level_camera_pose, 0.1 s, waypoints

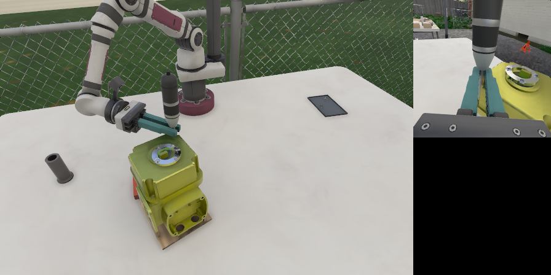R -94 354 442, 93 15 -33, -33 -1 -94, 10. Camera 561, -2 65 76, 100 4 0
R477588360593515467467499406010

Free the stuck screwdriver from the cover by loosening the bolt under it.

R477588361596515477477500403000
